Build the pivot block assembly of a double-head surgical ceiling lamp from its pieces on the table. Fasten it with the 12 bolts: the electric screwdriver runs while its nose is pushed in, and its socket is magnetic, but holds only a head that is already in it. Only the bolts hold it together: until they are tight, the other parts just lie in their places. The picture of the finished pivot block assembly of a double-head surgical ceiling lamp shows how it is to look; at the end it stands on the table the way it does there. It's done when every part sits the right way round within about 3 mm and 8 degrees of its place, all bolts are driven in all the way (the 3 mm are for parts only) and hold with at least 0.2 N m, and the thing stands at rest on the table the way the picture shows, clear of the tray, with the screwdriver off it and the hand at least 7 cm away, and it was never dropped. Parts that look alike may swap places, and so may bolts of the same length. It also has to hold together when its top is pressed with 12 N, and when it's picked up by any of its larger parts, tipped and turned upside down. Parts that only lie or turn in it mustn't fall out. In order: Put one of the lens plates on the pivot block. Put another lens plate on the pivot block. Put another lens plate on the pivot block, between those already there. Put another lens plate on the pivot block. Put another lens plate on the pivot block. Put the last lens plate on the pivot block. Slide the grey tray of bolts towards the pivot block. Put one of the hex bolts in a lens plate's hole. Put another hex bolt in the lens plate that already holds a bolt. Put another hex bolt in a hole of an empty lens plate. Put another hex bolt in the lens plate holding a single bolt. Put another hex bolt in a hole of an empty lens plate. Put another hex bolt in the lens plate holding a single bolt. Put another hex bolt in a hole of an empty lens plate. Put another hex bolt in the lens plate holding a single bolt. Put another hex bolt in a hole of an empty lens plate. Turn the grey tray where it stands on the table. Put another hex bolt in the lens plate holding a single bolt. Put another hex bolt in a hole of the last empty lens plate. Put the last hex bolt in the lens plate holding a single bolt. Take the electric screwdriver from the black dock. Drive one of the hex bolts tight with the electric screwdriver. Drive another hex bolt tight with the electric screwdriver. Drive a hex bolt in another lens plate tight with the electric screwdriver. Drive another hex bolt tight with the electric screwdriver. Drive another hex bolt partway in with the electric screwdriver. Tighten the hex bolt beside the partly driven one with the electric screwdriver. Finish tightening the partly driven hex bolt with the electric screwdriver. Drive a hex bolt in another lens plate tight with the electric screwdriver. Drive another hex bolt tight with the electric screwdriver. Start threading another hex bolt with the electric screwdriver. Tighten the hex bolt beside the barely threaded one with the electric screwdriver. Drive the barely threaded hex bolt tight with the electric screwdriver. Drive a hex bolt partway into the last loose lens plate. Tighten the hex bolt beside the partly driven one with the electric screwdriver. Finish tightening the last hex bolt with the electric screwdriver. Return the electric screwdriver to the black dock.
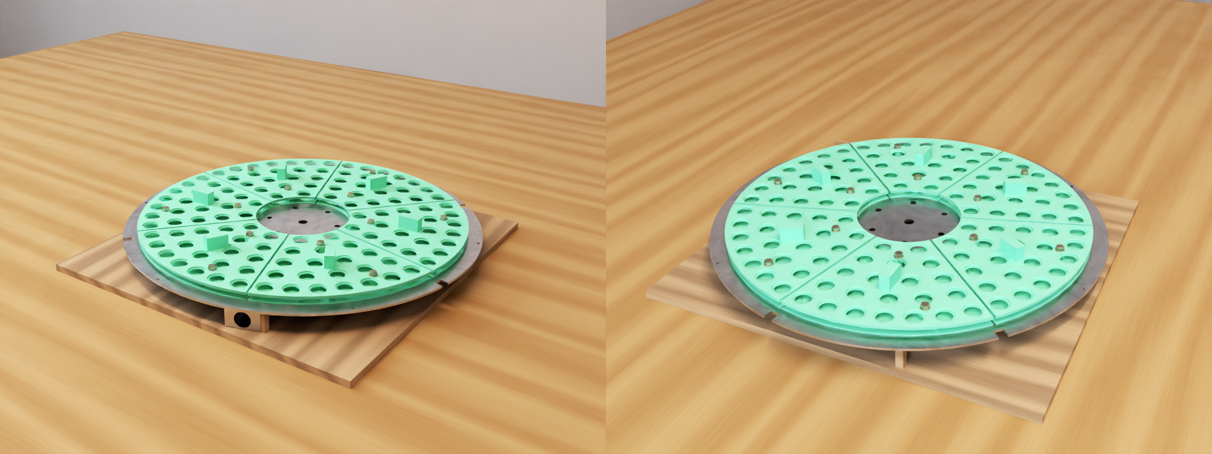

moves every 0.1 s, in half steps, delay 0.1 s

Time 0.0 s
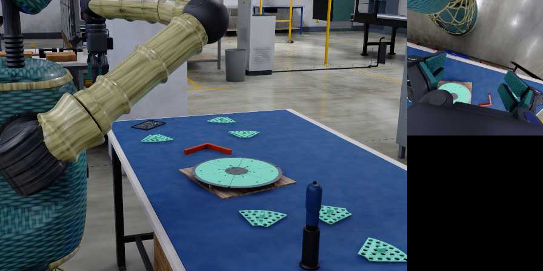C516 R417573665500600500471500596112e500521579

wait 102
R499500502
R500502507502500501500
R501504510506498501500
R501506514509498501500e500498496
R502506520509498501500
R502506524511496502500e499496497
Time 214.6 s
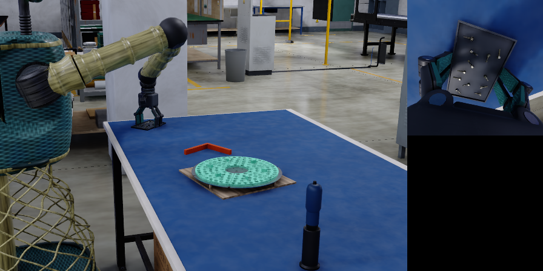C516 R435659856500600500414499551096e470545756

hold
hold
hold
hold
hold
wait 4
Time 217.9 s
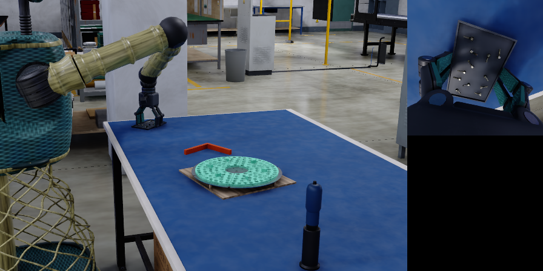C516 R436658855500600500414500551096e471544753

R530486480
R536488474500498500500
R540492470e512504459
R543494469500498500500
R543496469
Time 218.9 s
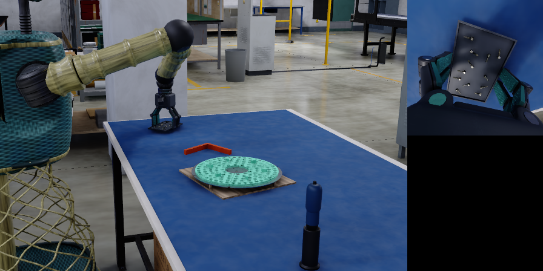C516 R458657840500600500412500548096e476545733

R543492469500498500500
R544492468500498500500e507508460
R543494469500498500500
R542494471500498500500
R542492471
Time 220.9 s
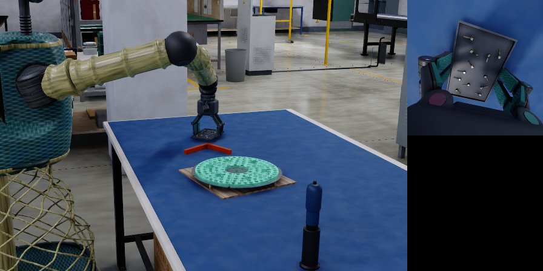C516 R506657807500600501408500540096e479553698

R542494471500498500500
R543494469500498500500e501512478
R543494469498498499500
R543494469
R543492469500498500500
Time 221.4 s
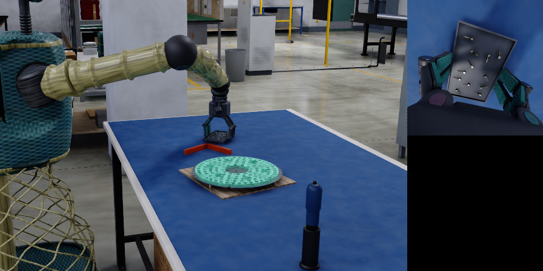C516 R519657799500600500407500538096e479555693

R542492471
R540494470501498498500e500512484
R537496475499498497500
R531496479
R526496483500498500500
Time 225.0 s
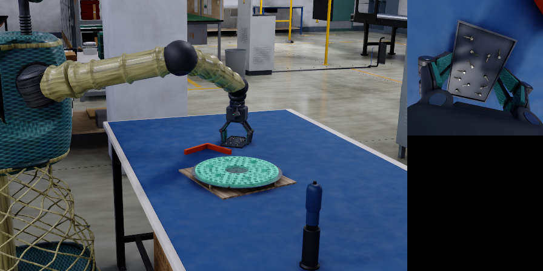C516 R534659788500600500406500535096e479559690

hold
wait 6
R497496501
R497502501501500498516
hold
hold
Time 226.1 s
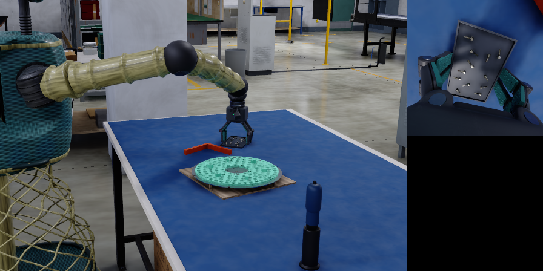C516 R534659788500600500406500535103e479559689

R500500500500500500500
R500496500
R500492500
R498486499
R498480499
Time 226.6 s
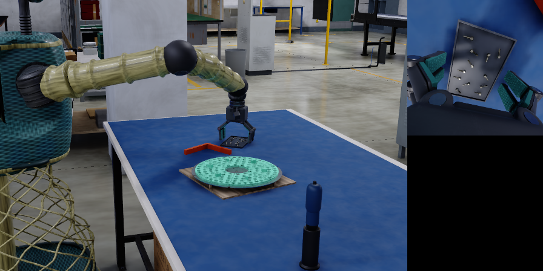C516 R534658788500600501406500535112e479558689

R498472499
R496462495
R494454490e490482481
R493452484
R494458483
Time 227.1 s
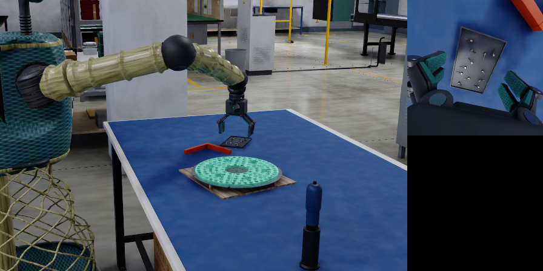C516 R533649786500600501406500535112e477553685

R495464485
R495476488
R497484494
R499492497
hold
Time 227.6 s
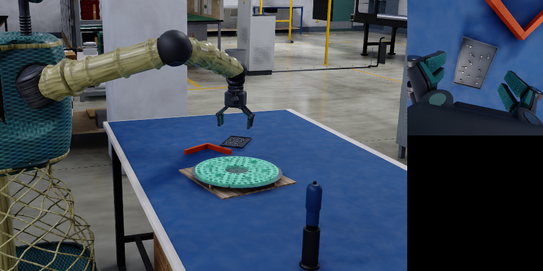C516 R532642783500600501406500535112e475550682

hold
hold
hold
R499498502
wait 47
R497500501499504502500
R496500502497508501496
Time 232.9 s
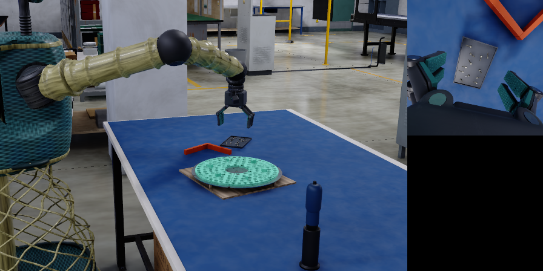C516 R532642783500600500407499536112e475550682

R496500507495514501500e504500514
R492500509491520504485
R490502513490528506500
R490500517487536506487
R489500519485544510500e509496552
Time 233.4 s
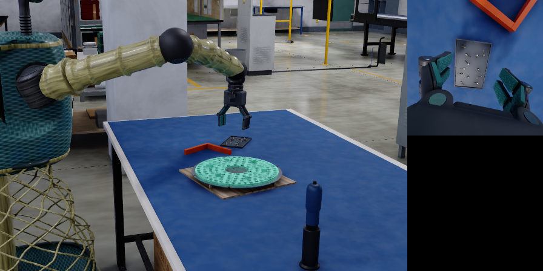C516 R530642786495600493417500556081e476548690

R488502521485552514489
R489504524486556517500
R490502525485556519489e510514554
R490502525486556520500
R491506523491554520489
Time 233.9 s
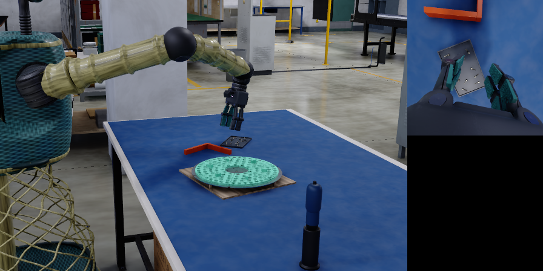C516 R527643792473596487456500590058e479550704

R495506520493550519500e509526524
R497508517494546518500
R496512514496538514497
R497512512499530513500
R498512508499522509500
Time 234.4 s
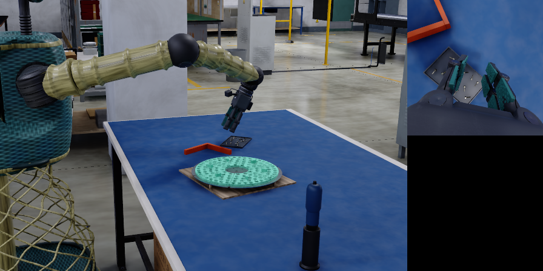C516 R526645796456590497494500600042e481556708

R500516504500514504500
R498516503501508503500
R499514502
R500510500
R500508500e503512499
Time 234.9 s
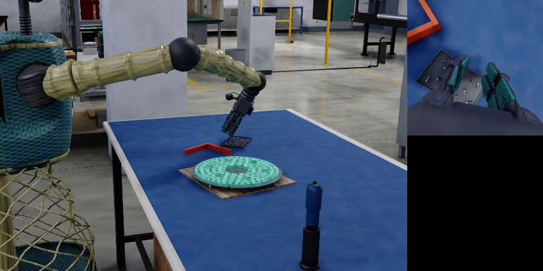C516 R526649797453588501501500600042e481559708

R499506502
hold
hold
R500500500
hold
hold
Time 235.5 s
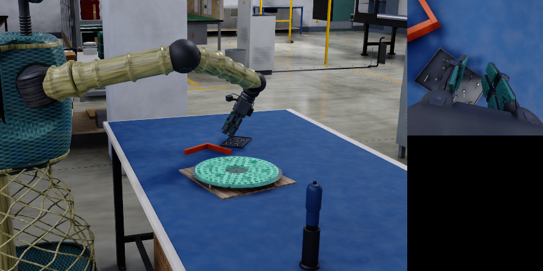C516 R526650797453588501501500600042e482560708

hold
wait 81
R499498502500506500500
R499498502500512500500
R498496499500520500500
R498496499500530500500
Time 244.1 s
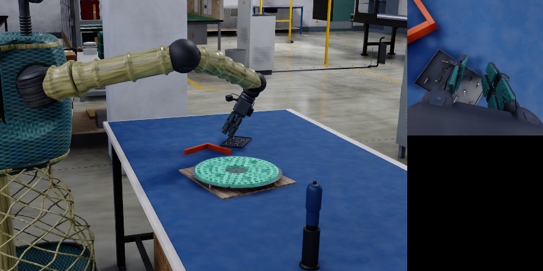C516 R526650797453588505510500600042e481559706

R501494498501538503500
R503490499503544506500e497502457
R503490499505550512500
R505490496509554517500
R507488495514556520500
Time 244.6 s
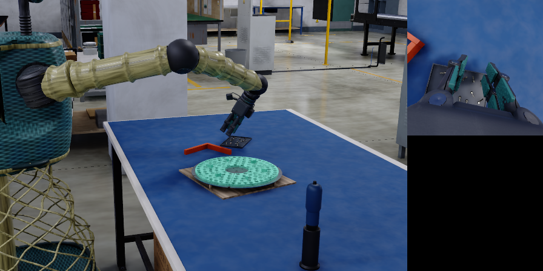C516 R527648797453584527550500587042e480559695

R507488492518554522500e492528422
R506490490523550525500
R506492485531546527500
R506492485535540527500
R506492482538532526500
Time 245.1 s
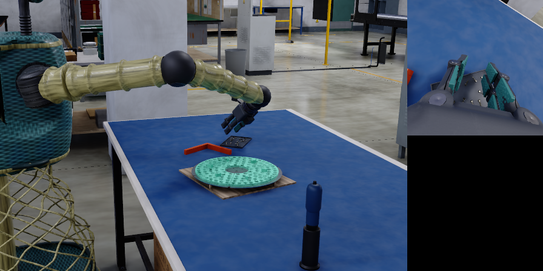C516 R529645794456562564583500557042e477569673

R506494482538524522500
R505498484536518518500
R501504487532512516500e487570458
R500508488527506513500
R501512491520502509500
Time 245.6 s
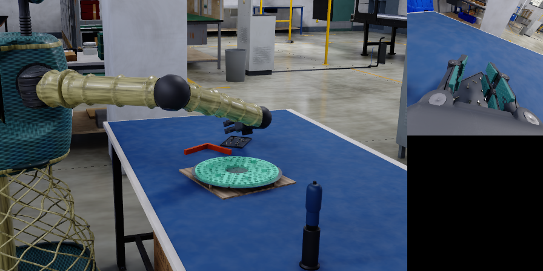C516 R530645790459533585590500544042e474586660

R500512496513500505500
R497514501
R499512502
R500510500
R500508500
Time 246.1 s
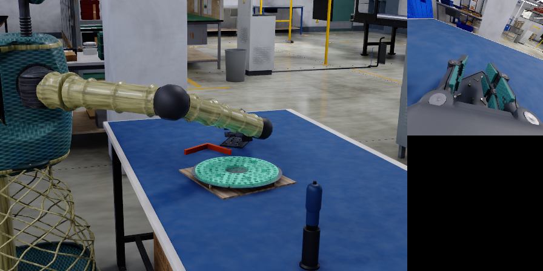C516 R530649789458527587590500544042e474590660

R499506502
hold
R498500499
hold
hold
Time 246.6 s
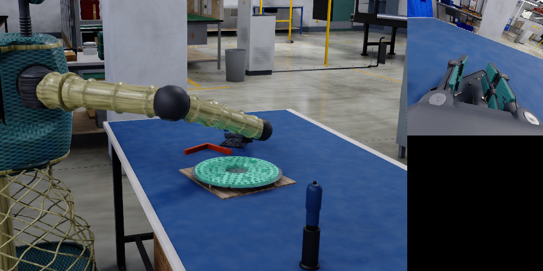C516 R530649789458527587590500544042e474591660

R499500502
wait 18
R500500500500500500468
R500502500
hold
R499504502
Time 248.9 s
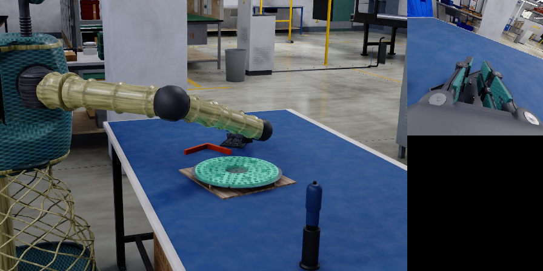C516 R530650789458527587590500544010e474591660

R498504499
R498506499
R500506500
R499508502
R499508502
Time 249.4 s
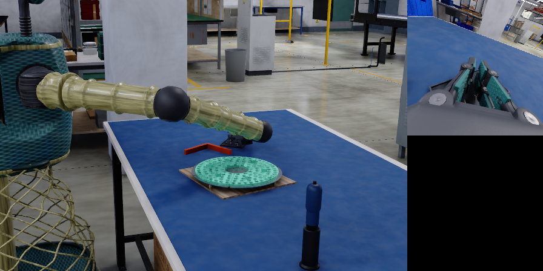C516 R530651789458527587590500544010e474592661

R499506502
R500504500
R498504499
R497504501
R499504502
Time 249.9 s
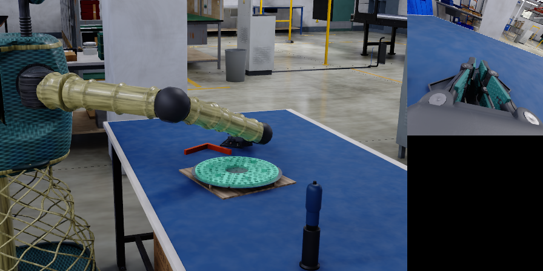C516 R530653789458527587590500544010e474592661

hold
hold
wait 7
R500500500500500500495
R500500500500500500495
R500498500500500500493
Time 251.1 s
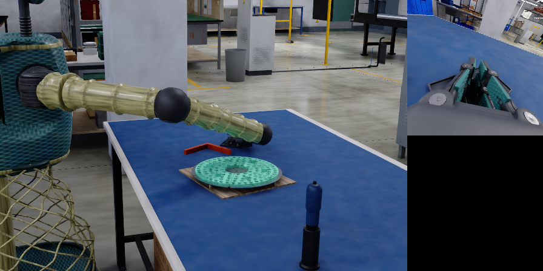C516 R530653789458527587590500544007e474593661

R500496500
R499498502
R499496502
R499492502
R499486502
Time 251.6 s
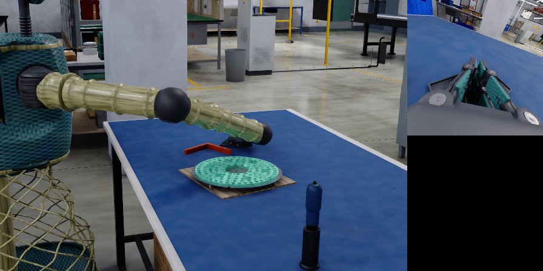C516 R530653789458527587590500544006e474592661

R499482502
R500478500
R500480500
hold
hold
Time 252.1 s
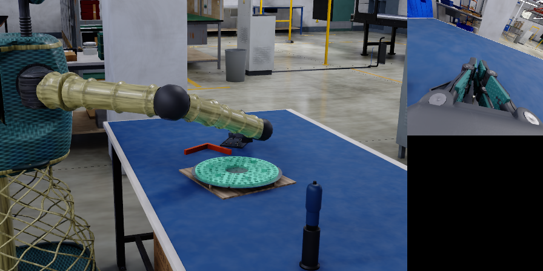C516 R530648789458527587590500544006e474590660

hold
hold
hold
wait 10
R500496500
R500490500
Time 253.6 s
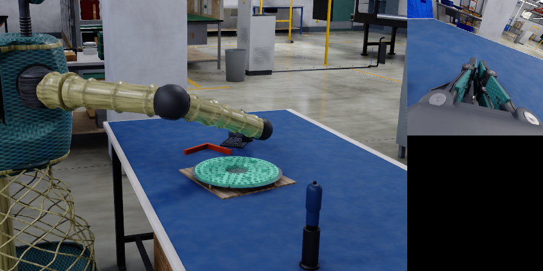C516 R530648789458527587590500544006e474590660

R497484501
R497476501
R498468496497500498500
R497464489493500496500
R493464480485500494500
